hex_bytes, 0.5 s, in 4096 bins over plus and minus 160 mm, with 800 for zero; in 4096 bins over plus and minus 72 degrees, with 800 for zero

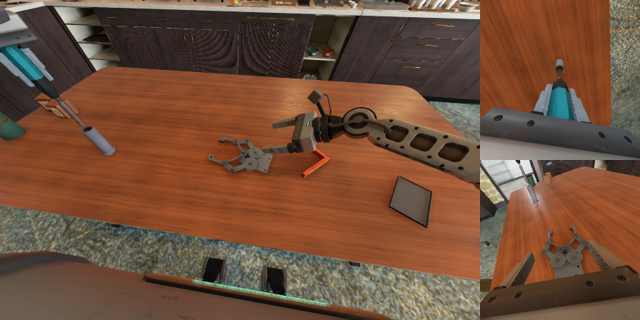R 97 336 352, -81 49 31, 36 0 93, 103. L -522 195 420, 0 100 0, -58 -1 -82, 30. Base. Head 8 52. Camera 1241, 0 79 61, 100 0 0

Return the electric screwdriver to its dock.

80080080080080080011081180E8B3800800800D12800800800800800
